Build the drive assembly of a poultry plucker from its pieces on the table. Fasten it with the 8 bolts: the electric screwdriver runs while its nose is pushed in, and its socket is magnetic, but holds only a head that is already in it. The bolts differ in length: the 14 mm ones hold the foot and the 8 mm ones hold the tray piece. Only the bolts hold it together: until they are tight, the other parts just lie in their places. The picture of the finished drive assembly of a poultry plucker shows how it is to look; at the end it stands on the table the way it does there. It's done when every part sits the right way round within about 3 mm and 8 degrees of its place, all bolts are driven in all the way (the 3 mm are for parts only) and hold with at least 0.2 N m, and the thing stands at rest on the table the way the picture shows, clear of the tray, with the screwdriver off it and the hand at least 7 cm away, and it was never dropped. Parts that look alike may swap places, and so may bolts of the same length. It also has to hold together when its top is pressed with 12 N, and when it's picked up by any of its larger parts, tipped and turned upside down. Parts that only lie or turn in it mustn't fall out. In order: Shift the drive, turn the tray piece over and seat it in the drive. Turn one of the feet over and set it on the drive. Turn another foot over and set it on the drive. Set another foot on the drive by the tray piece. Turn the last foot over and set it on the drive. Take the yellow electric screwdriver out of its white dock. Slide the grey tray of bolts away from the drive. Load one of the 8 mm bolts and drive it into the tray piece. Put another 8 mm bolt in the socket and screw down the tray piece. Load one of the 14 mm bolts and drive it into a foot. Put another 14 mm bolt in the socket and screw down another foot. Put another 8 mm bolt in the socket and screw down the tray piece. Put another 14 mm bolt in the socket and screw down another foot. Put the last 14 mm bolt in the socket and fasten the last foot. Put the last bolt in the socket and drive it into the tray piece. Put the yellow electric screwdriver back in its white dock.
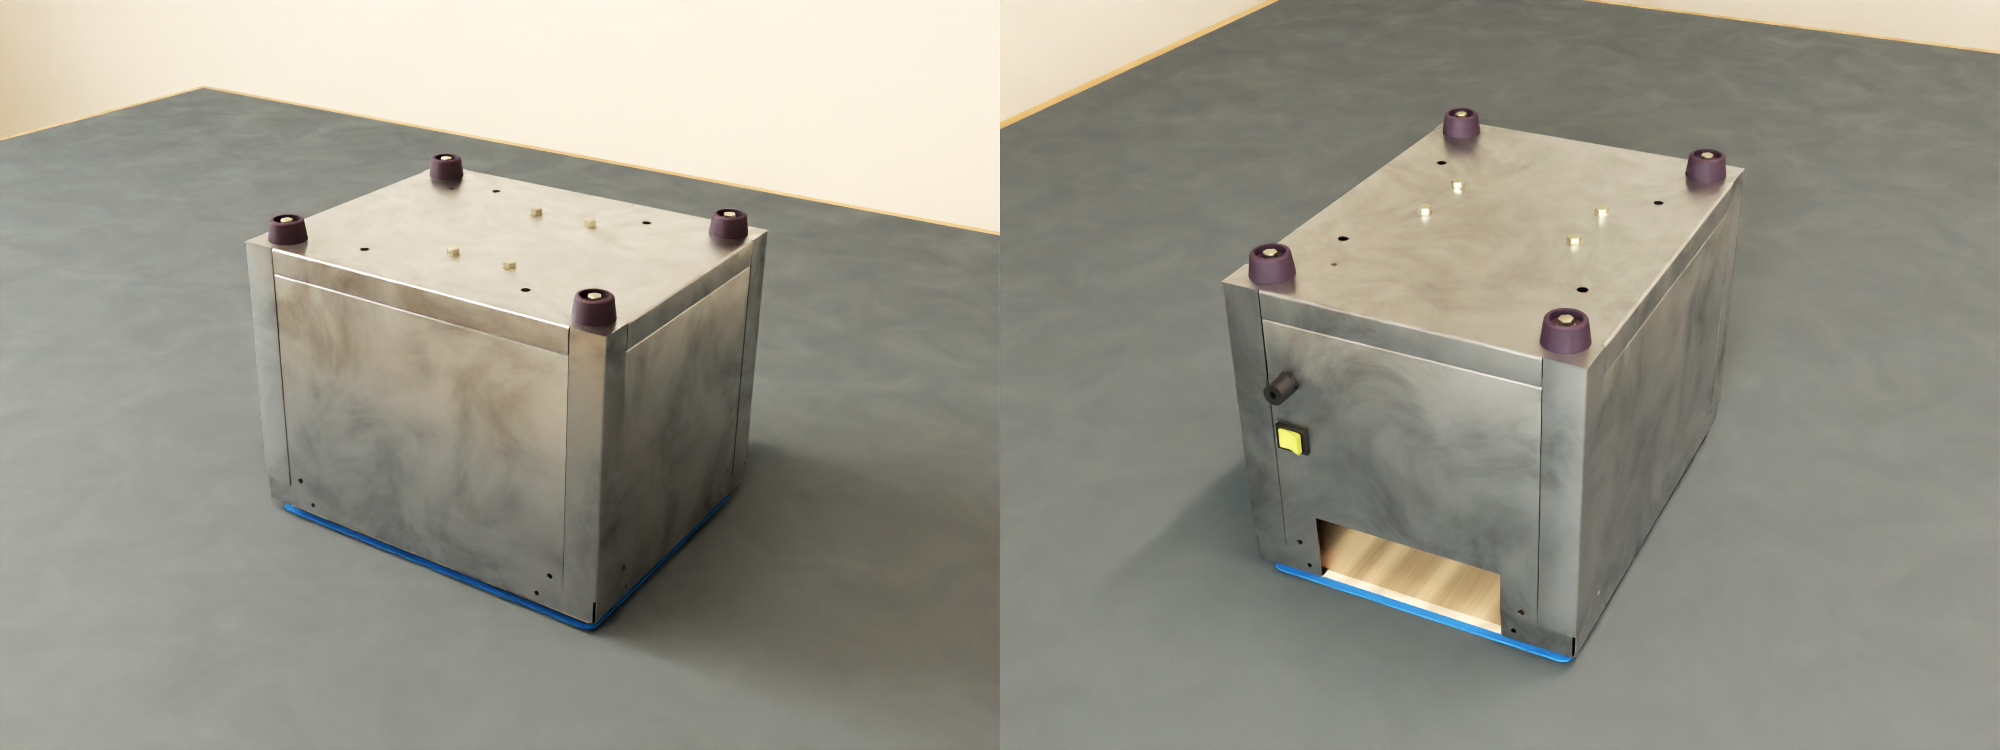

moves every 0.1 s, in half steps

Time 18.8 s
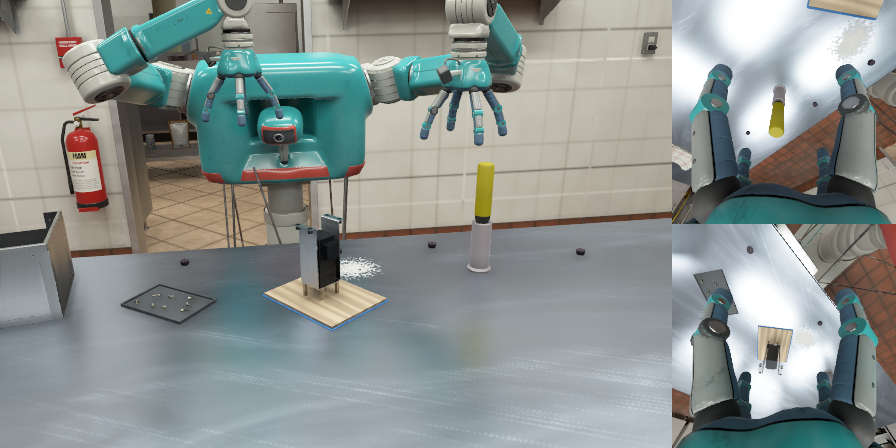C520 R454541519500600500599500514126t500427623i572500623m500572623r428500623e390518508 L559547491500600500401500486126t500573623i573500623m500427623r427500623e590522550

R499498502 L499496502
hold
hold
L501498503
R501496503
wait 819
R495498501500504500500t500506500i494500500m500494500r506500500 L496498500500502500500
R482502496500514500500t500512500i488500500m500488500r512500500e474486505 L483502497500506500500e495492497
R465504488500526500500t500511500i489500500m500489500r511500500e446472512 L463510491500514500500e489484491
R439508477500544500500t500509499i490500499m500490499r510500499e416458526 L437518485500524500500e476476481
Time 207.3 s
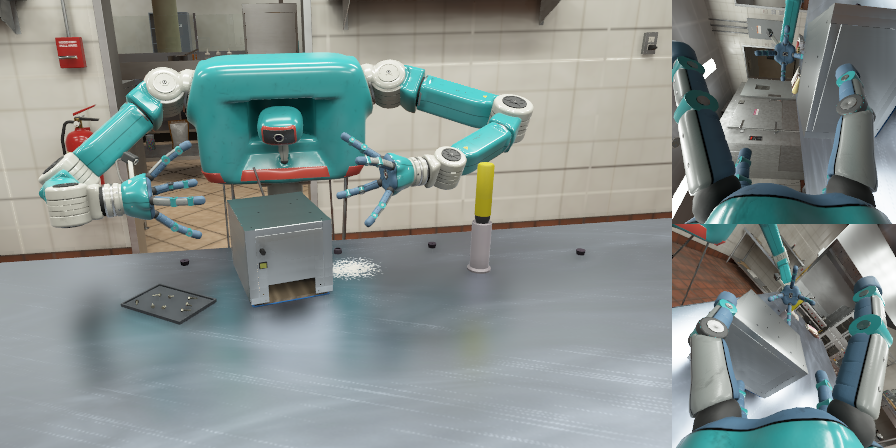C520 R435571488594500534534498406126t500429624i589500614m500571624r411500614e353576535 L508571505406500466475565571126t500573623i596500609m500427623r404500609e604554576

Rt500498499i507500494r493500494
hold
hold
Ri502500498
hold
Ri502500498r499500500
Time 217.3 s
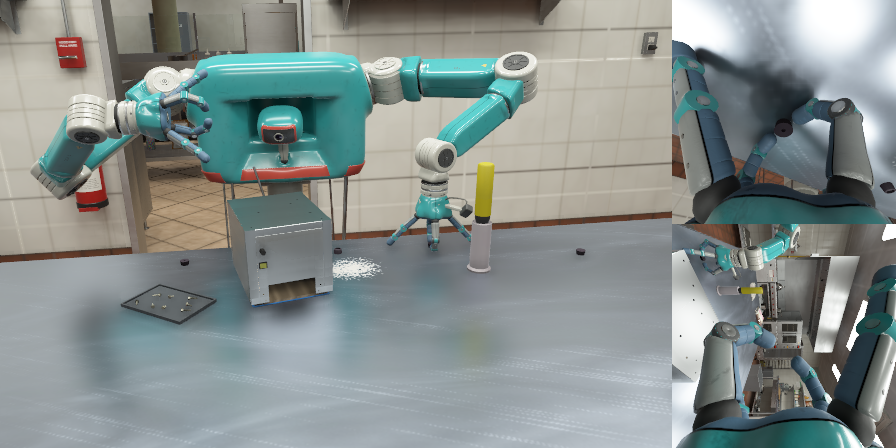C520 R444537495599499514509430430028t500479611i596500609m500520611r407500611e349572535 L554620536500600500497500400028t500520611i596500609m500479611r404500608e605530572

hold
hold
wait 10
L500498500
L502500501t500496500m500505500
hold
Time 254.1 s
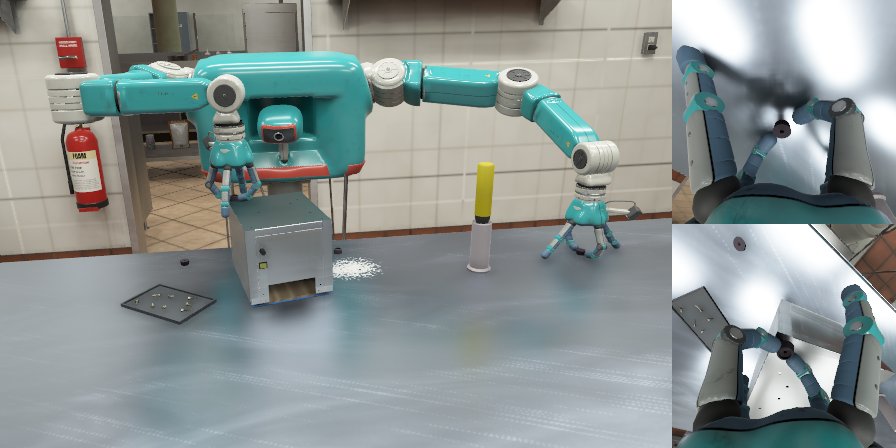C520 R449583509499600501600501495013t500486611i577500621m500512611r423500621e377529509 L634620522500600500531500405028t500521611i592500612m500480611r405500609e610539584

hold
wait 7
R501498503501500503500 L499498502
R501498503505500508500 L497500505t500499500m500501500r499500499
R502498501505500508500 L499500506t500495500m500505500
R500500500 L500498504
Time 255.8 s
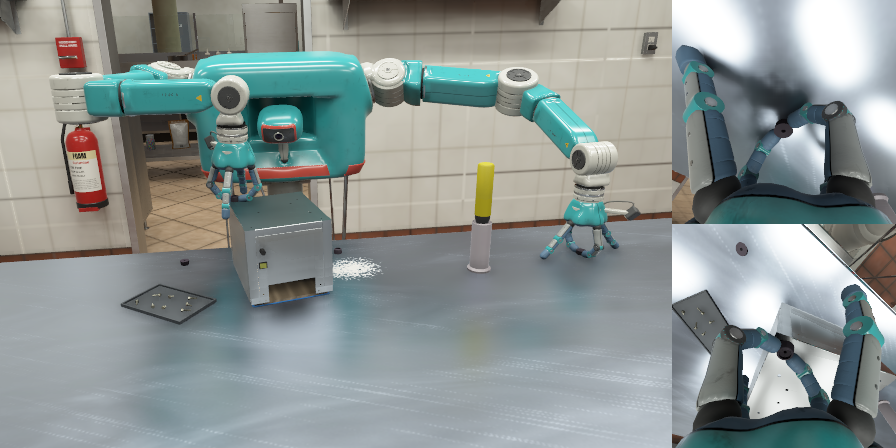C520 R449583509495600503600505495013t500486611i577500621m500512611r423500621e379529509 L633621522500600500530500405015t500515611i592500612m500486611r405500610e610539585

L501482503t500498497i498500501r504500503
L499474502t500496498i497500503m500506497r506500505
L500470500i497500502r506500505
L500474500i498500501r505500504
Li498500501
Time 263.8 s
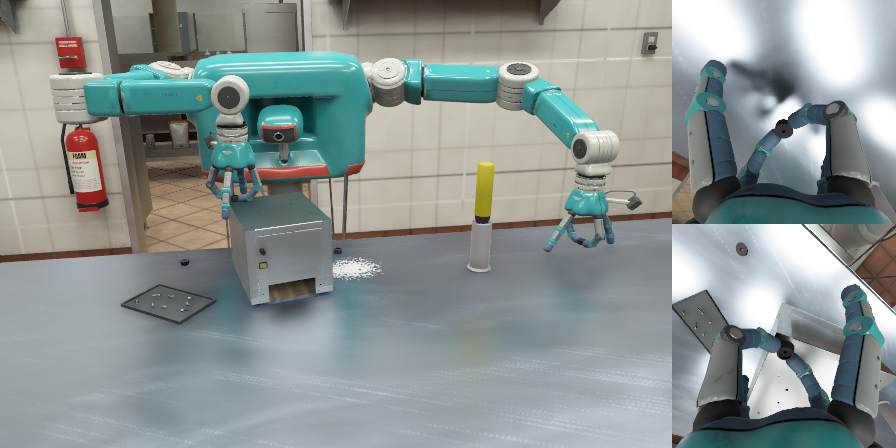C520 R449583509495600503600505495013t500486611i577500621m500512611r423500621e379529509 L633614522499600499530500405014t500514611i578500621m500487611r414500617e610536587

Rt500498500m500502500 L464450494496516514500
R499496502t500497500m500504501 L449432495496522518500
R501486503t500497500m500505501 L439420493494524522500
R502474501500502500500 L432414489493526524500
R502460497502510492500t500497500i509500495m500505500r491500495 L432412489490528524500
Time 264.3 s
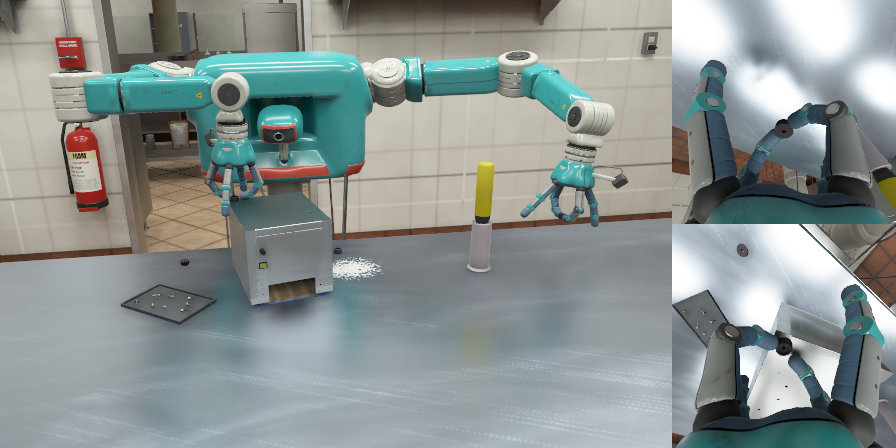C520 R449582509495600504600505495021t500482611i577500621m500516611r423500621e379528509 L620599520484599497513499401014t500514611i578500621m500487611r414500617e611528590

R504448490505520480500i511500494m500504500r486500492 L434414490490528524500
R508440486511536460500t500498500i511500493r486500492 L434412490489526526500t500496498
R511436481517550445500i510500493r489500492 L435412488487526525500
R512434477527558437500i508500494r493500495 L433414487485526524500
R515432476537560431500i507500495 L435416488484526523500
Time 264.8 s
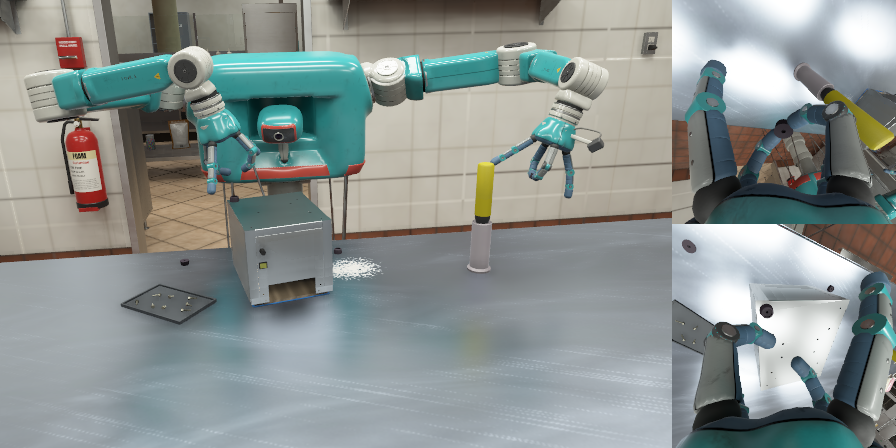C520 R452566505537592511586471457028t500480611i591500612m500520611r407500612e364530514 L600574516459591493487487402014t500514611i578500621m500487611r414500617e611523592

R516432474546558429500r497500497 L435416488484524523500
R518436474553552432500 L433416487484524523500
R520438470560546433500i501500499e464560527 L431416486481524524500
R524438468564538434500r499500499 L431420483481522524500e495494485
R525440471567530436500 L422434485479522522500t500497498
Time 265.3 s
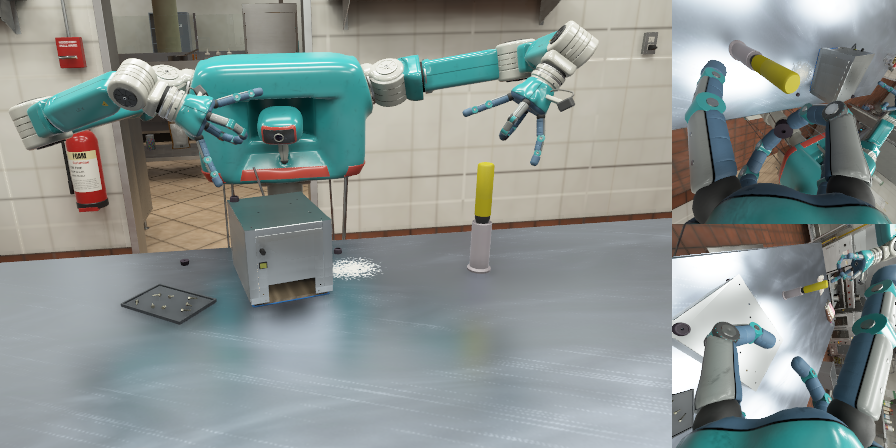C520 R459548497589543516531469410028t500479611i596500609m500521611r404500609e351545522 L581552513439579491470466411014t500514610i578500621m500487611r414500617e610521589

R523446474565522439500 L411450485478522524500
R519458481551514451500 L402472484476520523500
R516472489534506467500 L400486483475518522500
R509484496518502483500 L398488482475518522500
L397488481475516522500
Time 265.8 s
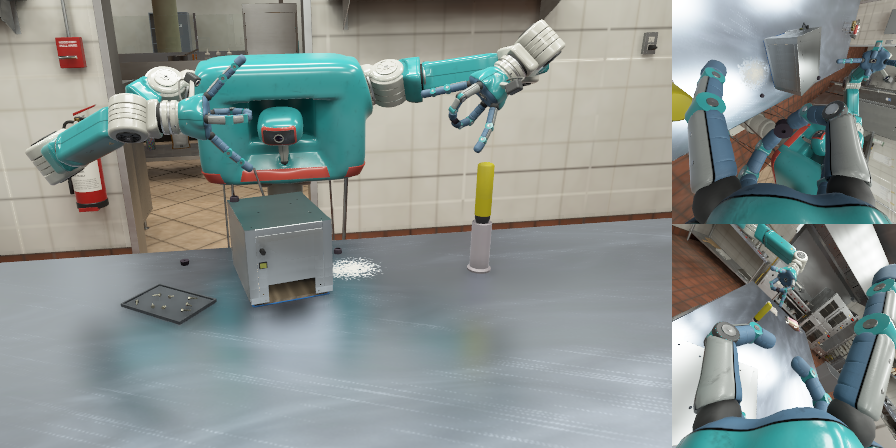C520 R463537492599500513513500401028t500479611i596500608m500521611r404500609e355561524 L554545508422562489464441427014t500514610i578500621m500487611r414500617e609525584

L397488481475514522500
L397490481472514523500
L397490481470514522500
L395490480470512522500e481538451
L394488478470510522500
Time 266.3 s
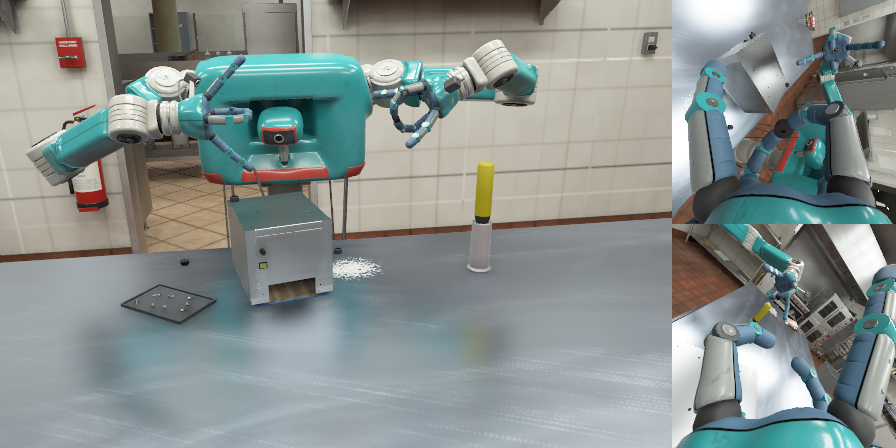C520 R463537492599500513513500401028t500479611i596500608m500521611r404500609e355561525 L525542502410541487470419450014t500514610i578500621m500487611r414500617e606535573

L392490476470510522500
L393490479470510522500
L395490480469508521500
L395490480469504521500
L395492480469504521500
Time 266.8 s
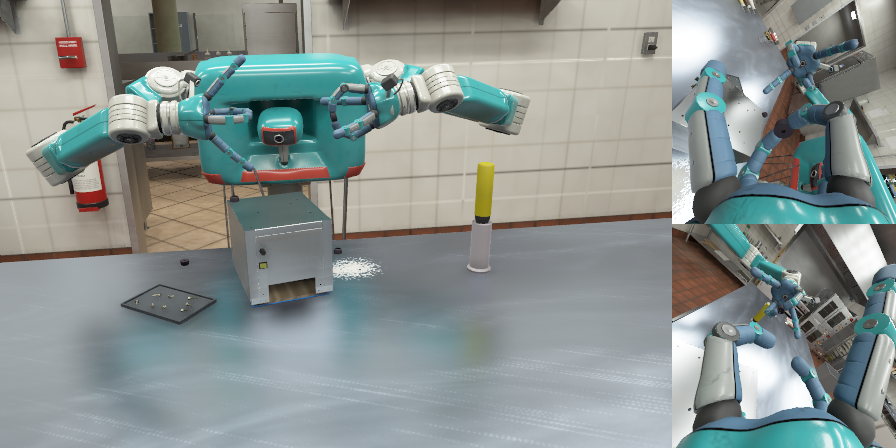C520 R463537492599500514514500401028t500479611i596500608m500521611r404500609e355561524 L496540496403518486485404477014t500514610i578500621m500487611r414500617e594548556

L400492483471504520500
L406492485472502518500
L427492488477500514500
L452492494485500509500
L478494498
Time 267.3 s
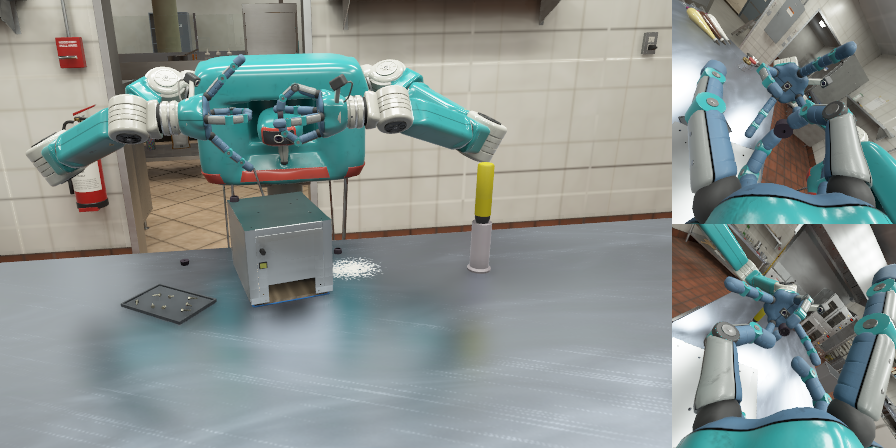C520 R463537492599500514514500401028t500479611i596500608m500521611r404500609e355561524 L475538492401501486499400498014t500514610i578500621m500487611r414500617e579559545

hold
hold
hold
hold
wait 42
R510496504
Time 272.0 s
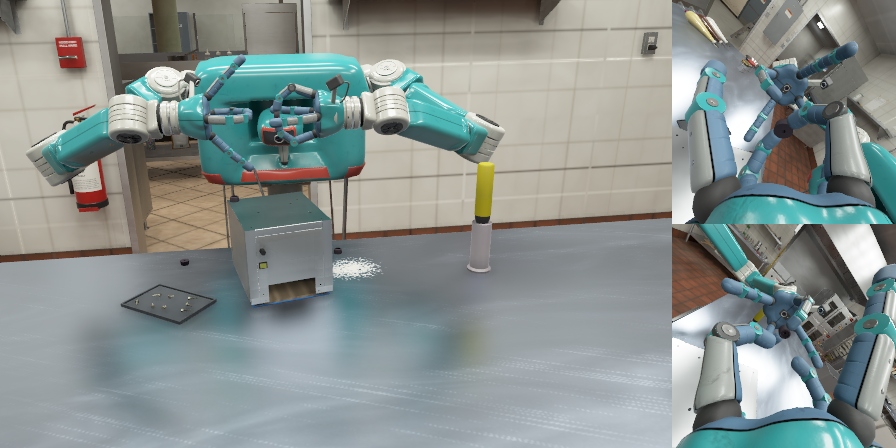C520 R463537492599500514514500401028t500479611i596500608m500521611r404500609e355561524 L473538492401500486500400499014t500514610i578500621m500487611r414500617e578560545

R523498505e512492491
R534500502499500502500
R538502502
R538502502 L499498502
R533498504
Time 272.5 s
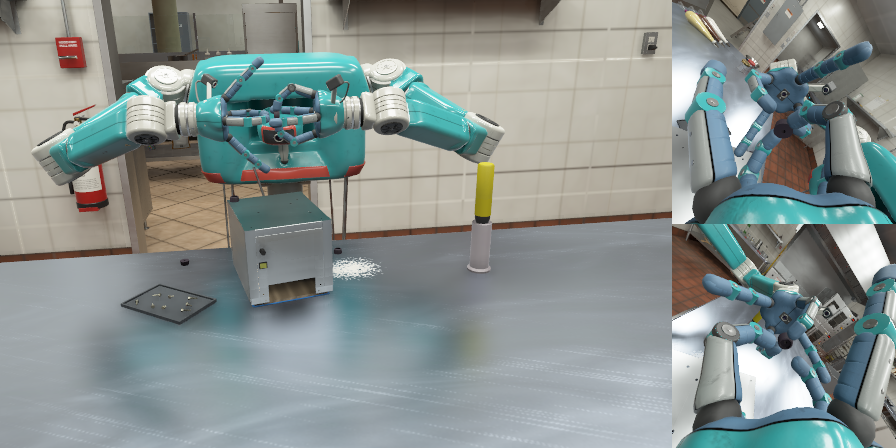C520 R472539492599501514514500401028t500479611i596500608m500521611r404500609e361560521 L473538492401500486500400499014t500514610i578500621m500487611r414500617e578560545

R526496504
R518496504
R510498504
hold
hold
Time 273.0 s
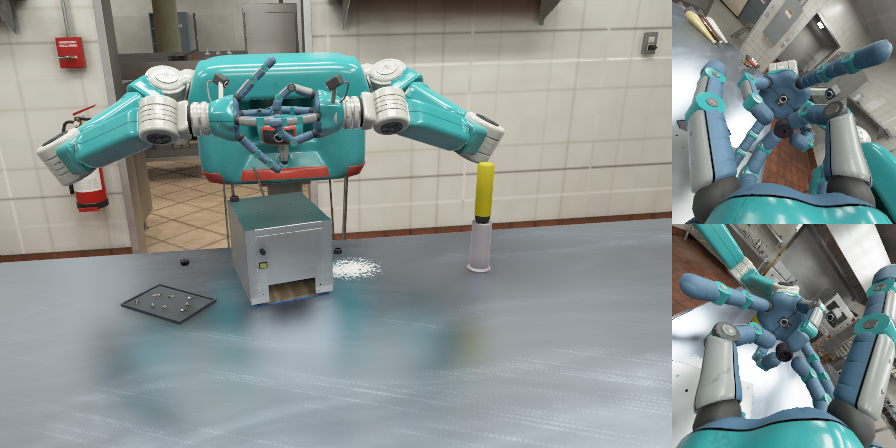C520 R476538493599501514514500401028t500479611i596500608m500521611r404500609e364560519 L473538492401500486500400499014t500514610i578500621m500487611r414500617e578559545

Rt500505500m500495500
hold
Rt500505500m500495500
Rt500504500m500495500
Rt500504500m500496500
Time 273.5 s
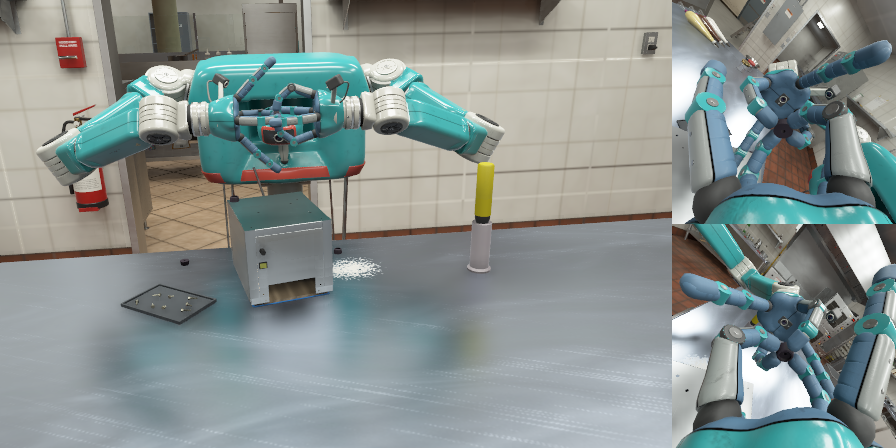C520 R476539493599501514514500401016t500485611i596500608m500515611r404500609e364560519 L473538492401500486500400499014t500514610i578500621m500487611r414500617e578559545

Rt500501499i499500501m500497498r501500501
Rt500502497i495500504m500494496r504500503
R501496503r505500504
Rt500504498i495500504m500494497r505500504
Ri495500504r505500504
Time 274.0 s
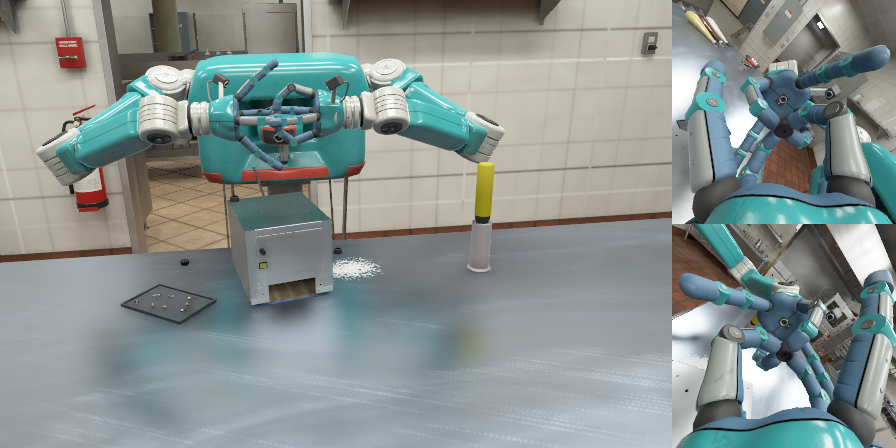C520 R476538493599501514514500401014t500486610i591500612m500513610r409500612e364560519 L473538492401500486500400499014t500514610i578500621m500487611r414500617e578559545

Ri495500504r505500504
Ri494500504r506500504
Ri494500504r506500504
Ri494500504r506500504
Ri494500503r506500503
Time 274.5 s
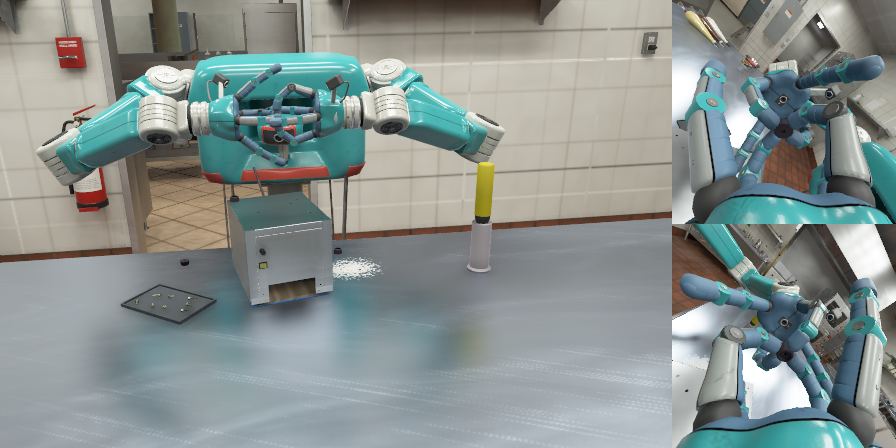C520 R476538493599501514514500401014t500486611i583500618m500513611r417500618e364560519 L473538492401500486500400499014t500514610i578500621m500487611r414500617e578559545

Ri495500503r506500503
hold
Ri497500502r503500502
Ri498500501r502500501
Ri499500500
hold
Ri499500500
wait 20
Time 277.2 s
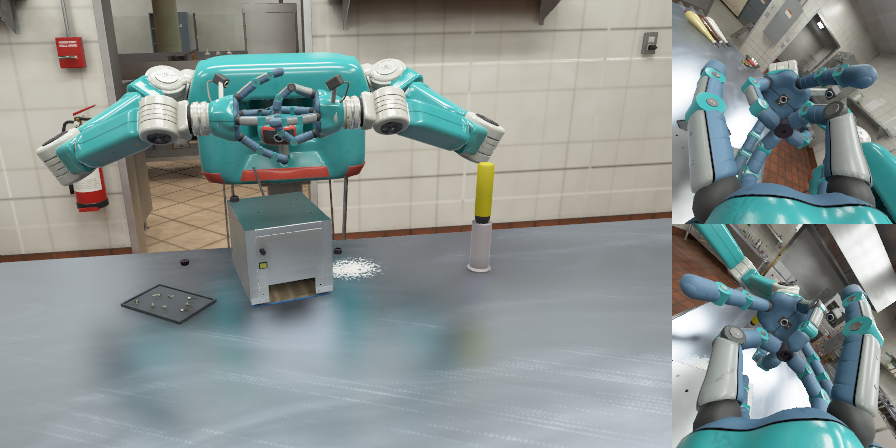C520 R476538493599501514514500401014t500486611i577500621m500513611r423500621e364560519 L473538492401500486500400499014t500514610i578500621m500487611r414500617e578559545

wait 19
Rm500495498
hold
hold
Rt500503498
hold
Rm500494497
hold
hold
hold
hold
hold
hold
hold
hold
Rm500494496
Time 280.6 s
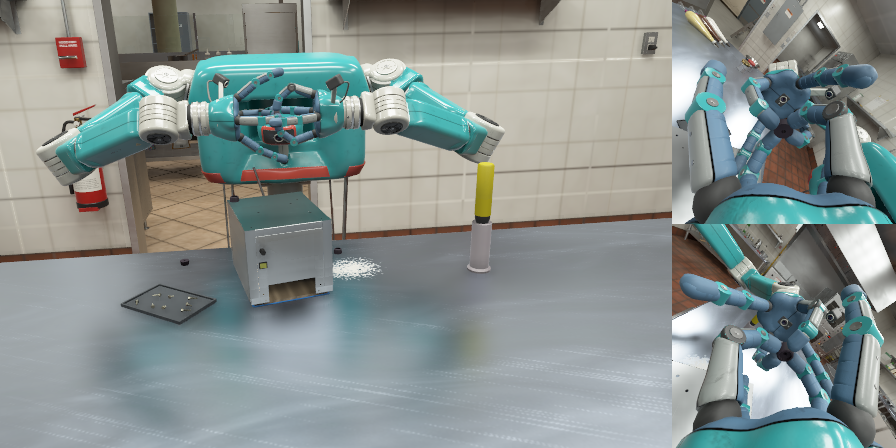C520 R476538493599501514514500401014t500487610i577500621m500513611r423500621e364560519 L473538492401500486500400499014t500514610i578500621m500487611r414500617e578559545

hold
hold
hold
Rm500495497
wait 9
Lt500498499m500503499
Lt500499500m500501500
Lt500501500m500499500
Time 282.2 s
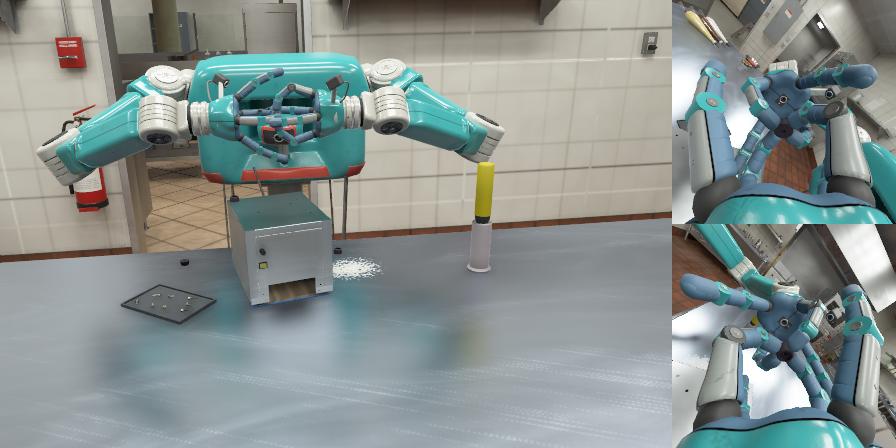C520 R476538493599501514514500401014t500486610i577500621m500513611r423500621e364560519 L473538492401500486500400499014t500514611i578500621m500486611r414500617e578559545

Lt500503500m500497500
Lt500504500m500496500
Lt500505500i503500498m500494500r498500499
Lt500504500i510500494r494500496
Li514500492r495500496
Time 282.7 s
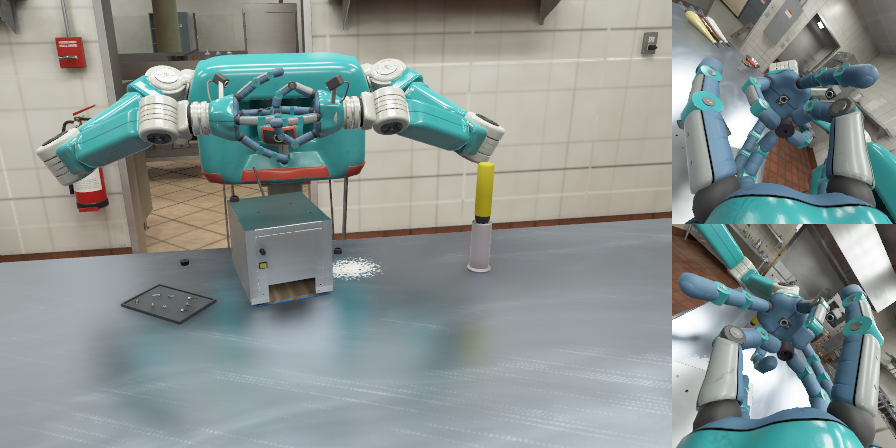C520 R476538493599501514514500401014t500486610i577500621m500513611r423500621e364560519 L473538492401500486500400499026t500520611i583500618m500481611r412500615e578559545

Li513500492
Li509500493r494500495
Li505500496r494500495
L500496504i503500497
R497498501 L504496505
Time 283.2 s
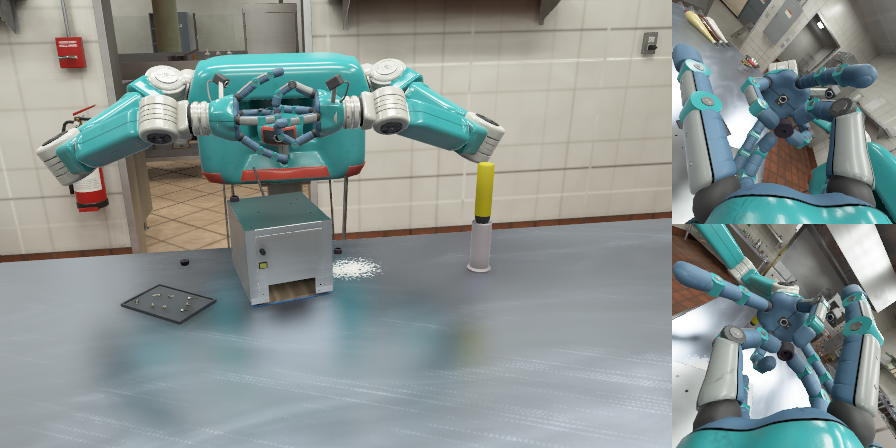C520 R476538493599501514514500401014t500486610i577500621m500513611r423500621e364560519 L473538492401500486500400499028t500521611i594500611m500480611r405500609e578559545

R493498500 L516496508i503500497
R485500498500500504500 L531498510r499500499
R478504494500500512500 L544504513503500495500
R473512486499500525500 L547520522511498486500
R477526476497500543500 L540540534523498474500
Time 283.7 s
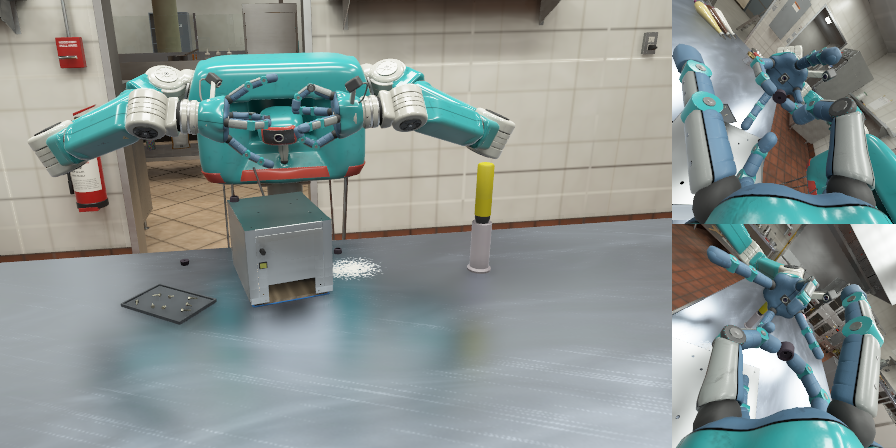C520 R471542490598514514513502401014t500486610i577500621m500513611r423500621e360555519 L483542496401508485493400493028t500521611i593500611m500480611r404500609e585558550

R481538470498502557500 L531558542534496464500
R484548465499504567500e515396476 L526572546540492457500
R485550463497504571500 L523580547542488451500
R490548463496506572500m500494497 L520582548541486448500
R493552465496506572500 L520584548540482450500
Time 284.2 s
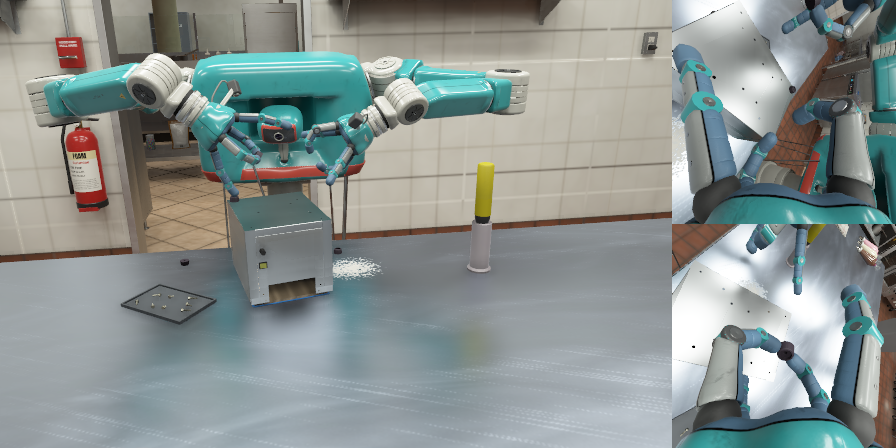C520 R467555481575565510508507401013t500486610i577500621m500513611r423500621e366531513 L489562507414549487459418460028t500521611i593500611m500480611r404500608e595536555

R495552466494508571500 L520586548539478449500
R495554469494508571500 L517586545537474447500
R494554471491508572500 L517586541534470448500
R493554473492508568500e606468492 L516588538530468448500e453470455
R496554476493508554500 L516588538526466446500
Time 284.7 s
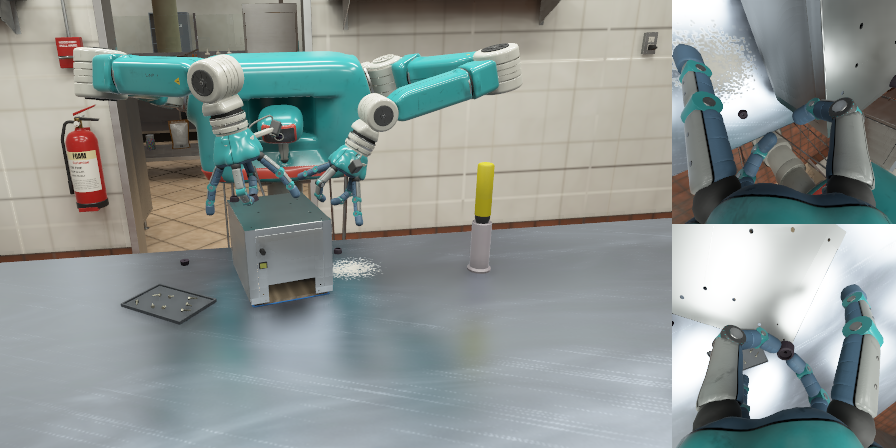C520 R464573471515599502496503400013t500486611i577500621m500513611r423500621e392519508 L496590520454589493444465425028t500521611i593500611m500480611r404500608e587523548

R496550484493504538500 L515586540523466446500
R497544493496502521500 L514588539518464448500
R498530499 L512584533513468452500e420522447
R499518502499500502500 L508576529511474462500
R498508503 L505562519507482474500
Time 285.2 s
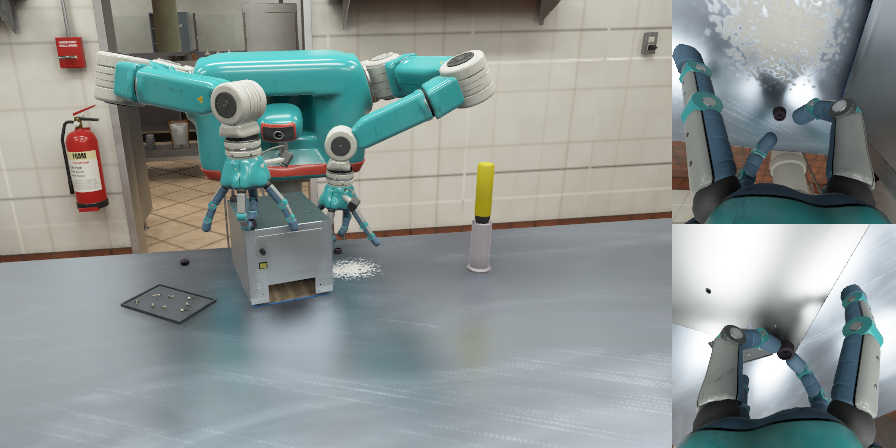C520 R463582469501600500495500400013t500486611i577500621m500513611r423500621e402521508 L500611528494600499459496409028t500521611i593500611m500480611r404500608e569527534

L503550514503490488500
L500532507
L500518504500500500500
L498508503
hold
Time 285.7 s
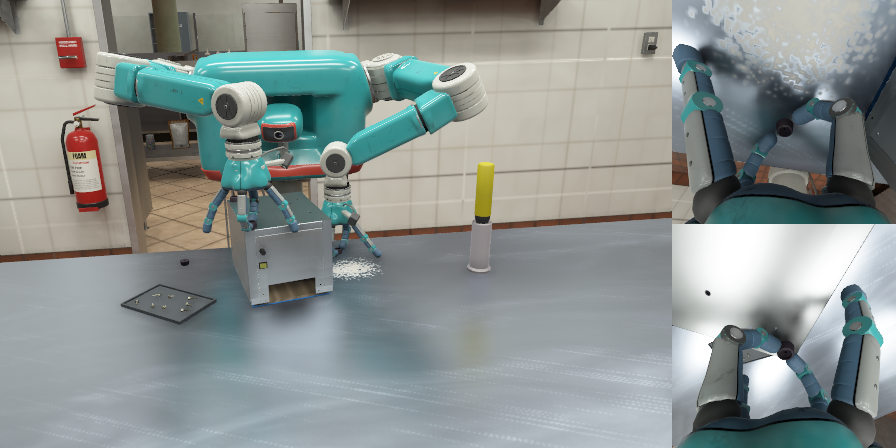C520 R463583469501600500495500400013t500486611i577500621m500513611r423500621e401521508 L501620530500600500463500407028t500521611i593500611m500480611r404500608e565533532

hold
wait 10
Rm500494496
hold
hold
hold
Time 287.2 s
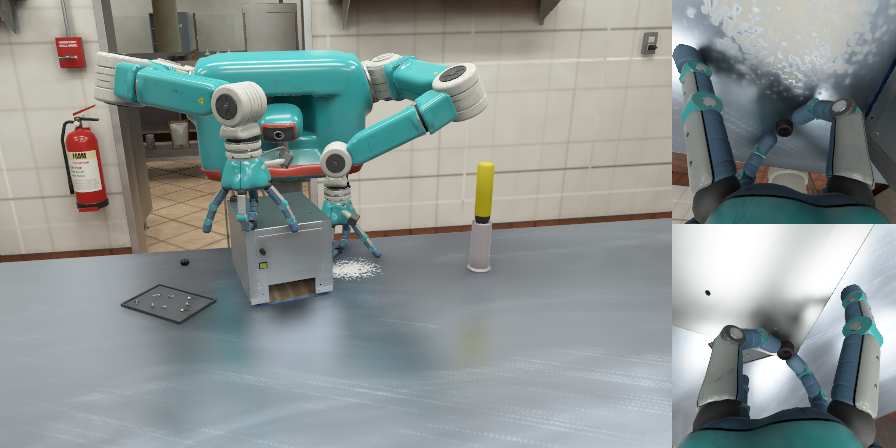C520 R463583469501600500495500400013t500486611i577500621m500512610r423500621e401521508 L501620530499600500463500407028t500521611i593500611m500480611r404500608e565533532

Rm500495497
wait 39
R500496500 L498498503
R498496499 L498500503t500495500m500505500
R499498502 L498500503
R499500502 Lm500505500
Lt500496500m500505500
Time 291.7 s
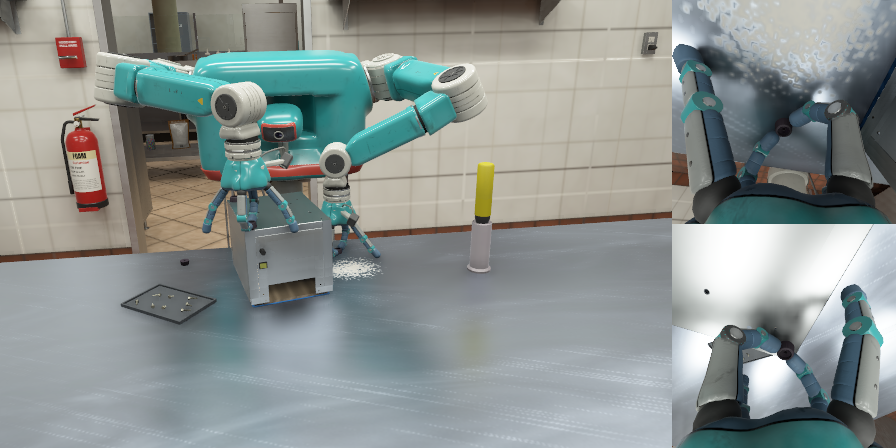C520 R463583469501600500495500400013t500486611i577500621m500512610r423500621e401521508 L500620530499600500463500407019t500516611i593500611m500484611r404500608e565534532

hold
Lt500498500m500501499
L499492502t500499499i502500498m500504498r501500501
L499484502t500498498i499500501m500506496r505500504
L501478503i497500503
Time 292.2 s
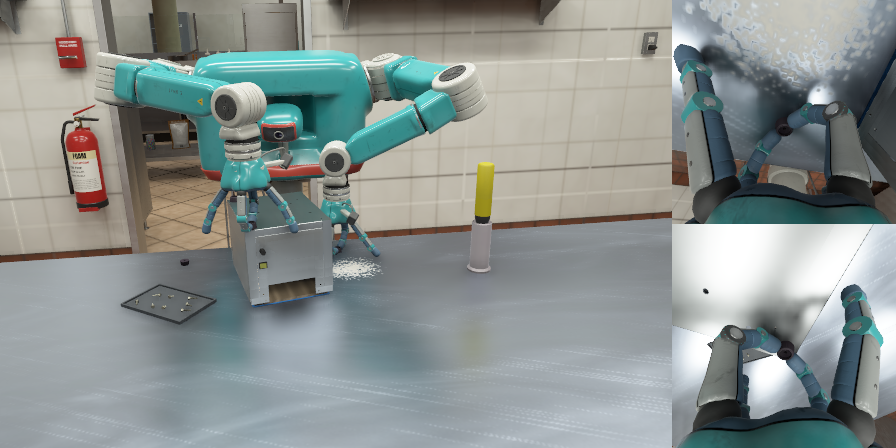C520 R463583469501600500495500400013t500486611i577500621m500512610r423500621e401521508 L500620530499600500463500407014t500514611i593500611m500486611r404500609e565533532

L501472503t500497498i495500503m500506497r505500504
L499474502i495500503r505500504
L499484502i495500503r505500504
Lt500496498i494500504r506500504
Li494500503r506500504
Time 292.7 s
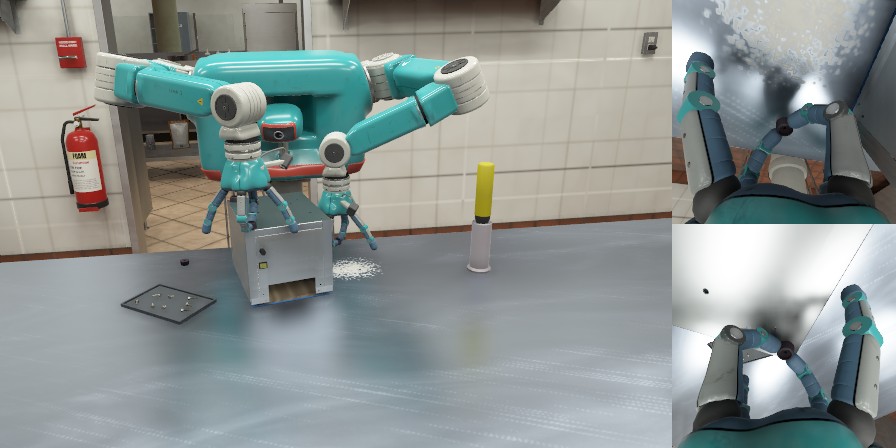C520 R463583469501600500495500400013t500486611i577500621m500512610r423500621e401521508 L500615530499600500463500407014t500515611i586500616m500487611r412500615e565530533

Li494500503r506500504
Li495500503r506500503
Li496500502
Lr503500502
Lr503500502
hold
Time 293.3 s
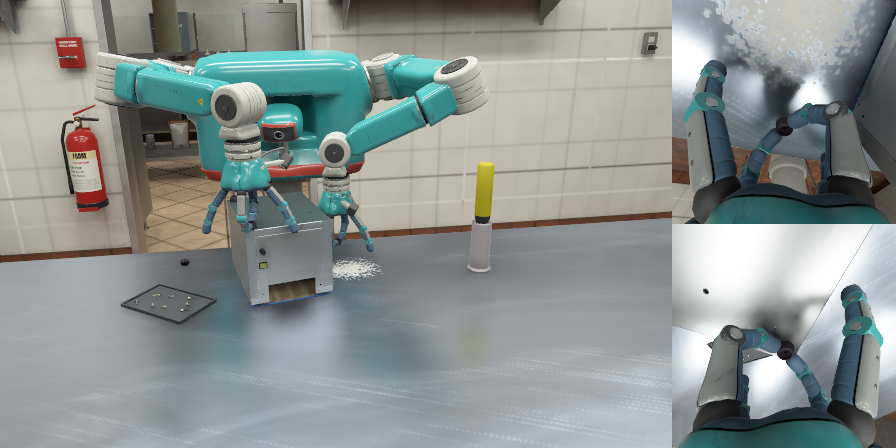C520 R463583469501600500495500400013t500486611i577500621m500512610r423500621e401521508 L500615530499600500463500407014t500514611i577500621m500487611r421500621e565530533

Lr501500500
hold
Lr500500499
Lr501500500
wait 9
Rt500504498
Rm500495498
hold
hold
Rm500495497
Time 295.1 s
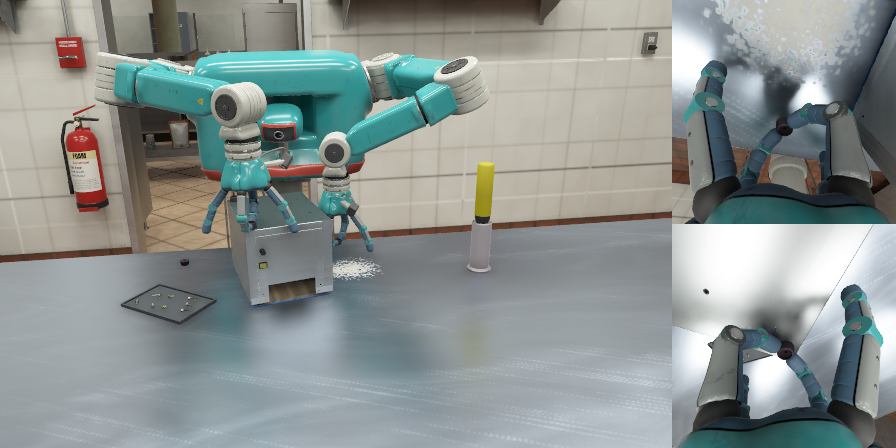C520 R463583469501600500495500400013t500487611i577500621m500513611r423500621e401521508 L500615530499600500463500407014t500514611i577500621m500487611r423500621e565530533

hold
hold
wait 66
Lt500496497
hold
hold
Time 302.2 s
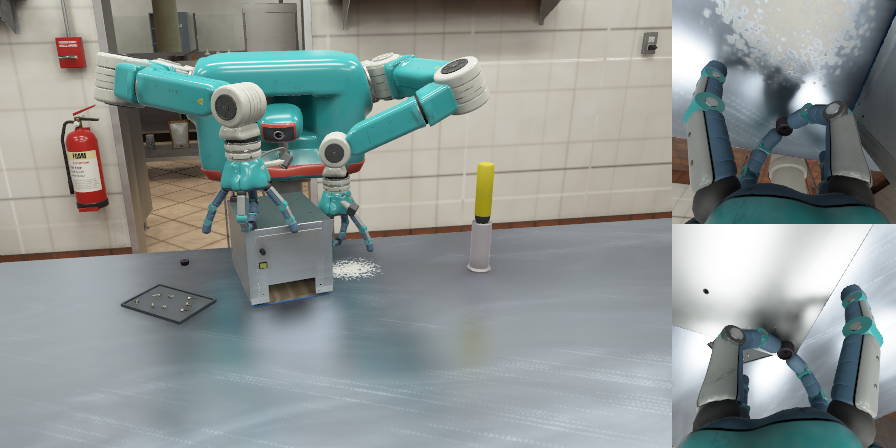C520 R463583469501600500495500400013t500487611i577500621m500513611r423500621e401521508 L500615530499600500463500407014t500514611i577500621m500487611r423500621e565530533

hold
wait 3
Rt500502499m500497499 L499492502
Rt500501500m500499500 L496478500
Rt500499500m500501500 L492458498
Rt500497500m500503500 L489436495501502498500
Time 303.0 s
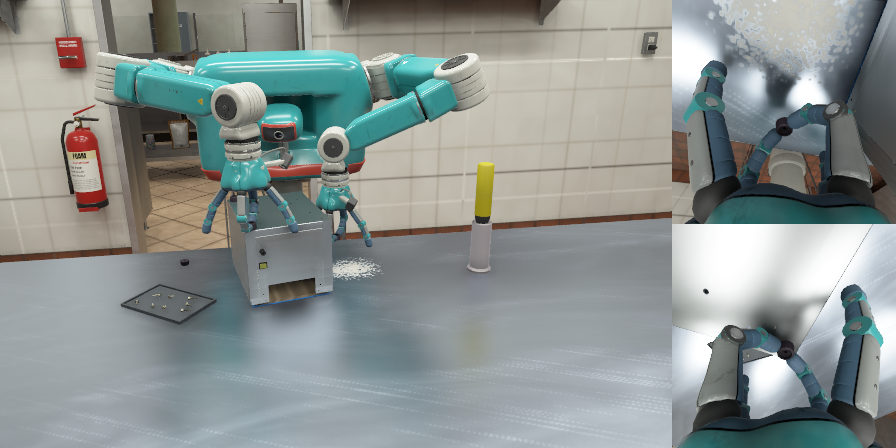C520 R463583469501600500495500400014t500486611i577500621m500513611r423500621e401521508 L499611530499600500463500407014t500514611i577500621m500487611r423500621e565527533

R501494503t500496499m500504499 L485416493
R501486503t500496500m500504500 L484404492500504500500e491436504
R497476505500498500500t500495500i505500497m500506500r495500497e497490501 L481402493t500498499m500505497
R491470511500492500500t500497500i512500493r488500493 L474406489499502497500t500501503i516500491m500496502r485500491e482444503
R502502501500500500500t500498500i514500492r486500492e503500499 L502514504500500500500
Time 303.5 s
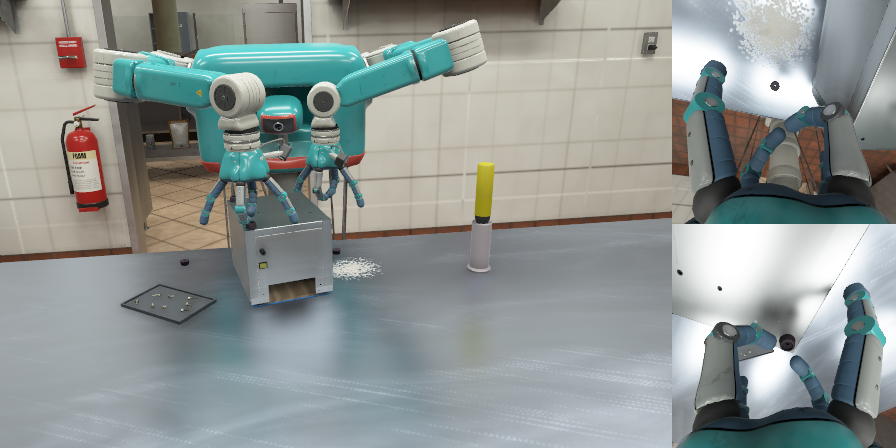C520 R462579470501600500497500400026t500480611i581500619m500519611r419500619e400520508 L494586527500600500460500408005t500511609i580500620m500493608r420500620e563511533

Ri512500492r488500492 Li514500491
R508496495i509500494r491500493 Li508500493r492500494
Lm500499501r494500495
Ri504500497r498500498
hold
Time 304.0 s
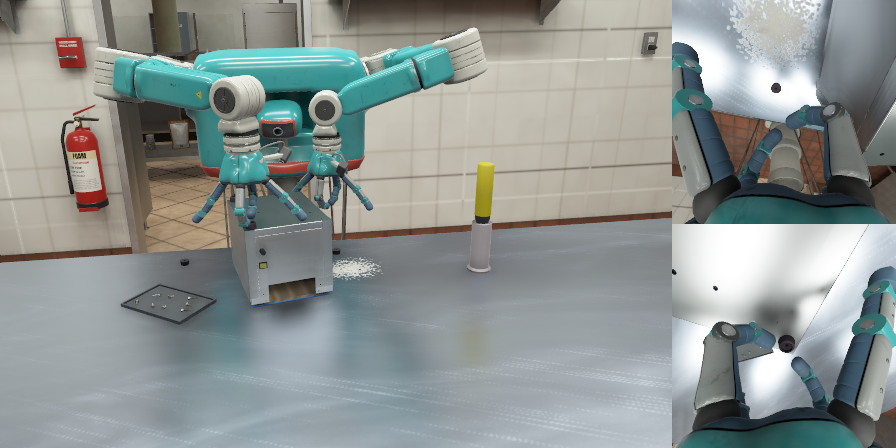C520 R462580469501600500495500400028t500479611i595500610m500521611r408500613e401519508 L496593528500600500460500408011t500512611i595500609m500488611r405500609e564516533

Ri501500499 Li501500499
hold
hold
Ri502500498
hold
hold
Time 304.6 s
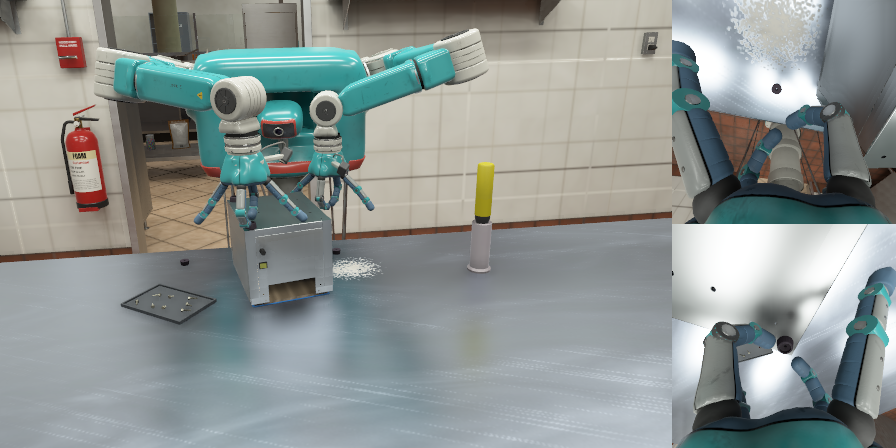C520 R463581469501600500495500400029t500479611i594500610m500521611r410500614e401519508 L496593528500600500460500408011t500512611i596500608m500488611r404500608e564516533

hold
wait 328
R501494503 L501504503t500507500m500494500
R501488503 L503518502t500509500m500492500
R498476503500498496500 L506538501500498500500
R492460509499492486500 L511564502e500536496
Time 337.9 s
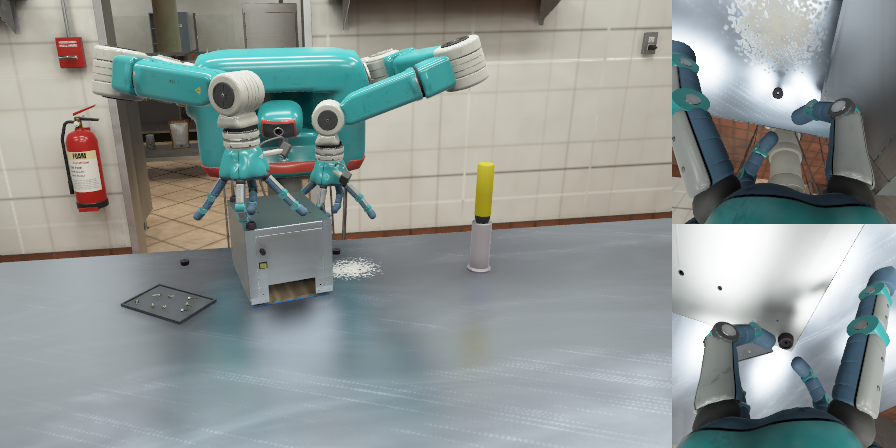C520 R463577470503600500497500400029t500479611i595500610m500521611r410500614e401518508 L497599528500600500461500408026t500520611i596500608m500481611r404500608e565519533

R485446517501484472500 L512578503498498499500t500501500
R475438525500472453500 L511578505498498499500
R470434531499462436500e365512518 L507566504
R464434536495458427500 L502552504
R462432540489458423500 L501534503
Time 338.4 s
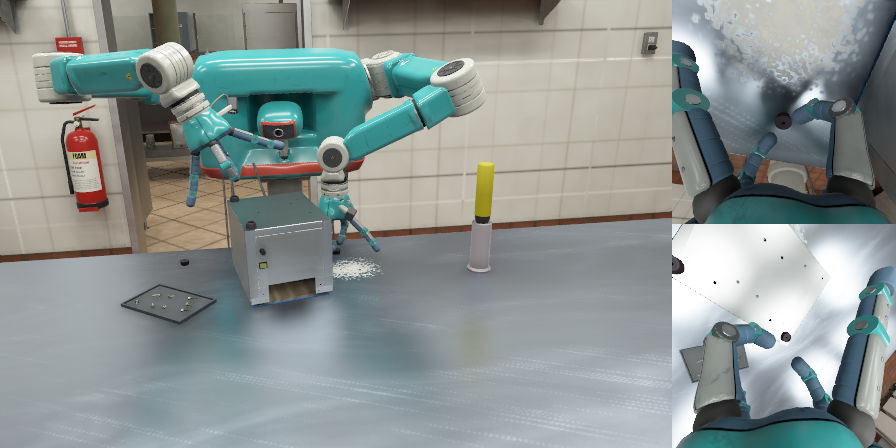C520 R456561477553585505525490404029t500479611i595500610m500521611r410500614e371520512 L500618529500600500462500407028t500521611i596500608m500480611r404500608e564531532

R462434543484462420500 L502520501
R461438544479466419500 L499508502
R461442544475472419500
R463446545472476419500 L499498502
R466450545471482424500
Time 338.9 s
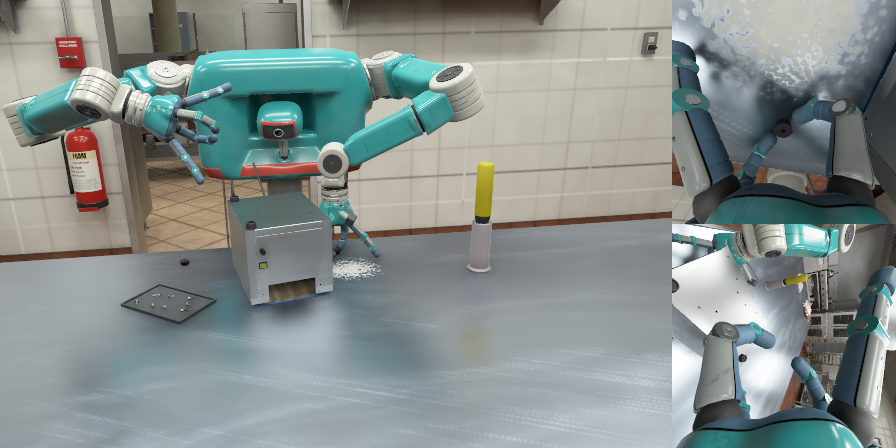C520 R448545488592536512529451418029t500479611i595500610m500521611r410500614e345542527 L500620529500600500462500407028t500521611i596500608m500480611r404500608e563533532

R469454540473488432500
R478466529480494448500e497580543
R487480518488496467500
R495490509
hold
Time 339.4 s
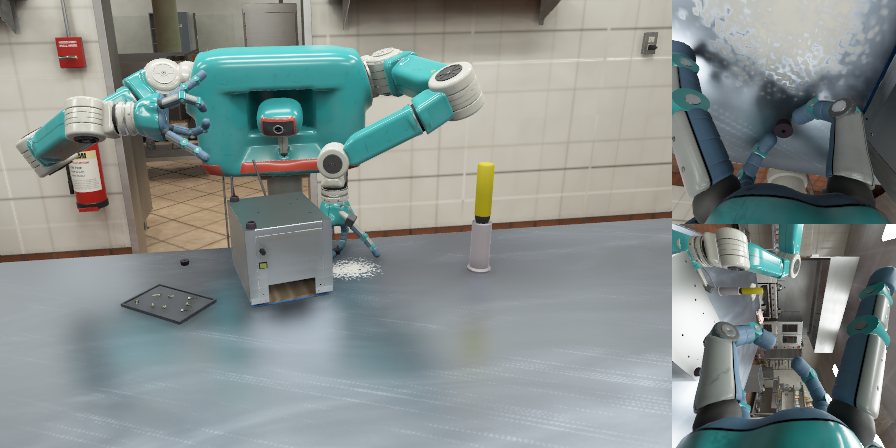C520 R443537494599500514510430429029t500479611i595500610m500521611r410500614e343560537 L500620529500600500462500407028t500521611i596500608m500480611r404500608e563533532

hold
hold
hold
hold
hold
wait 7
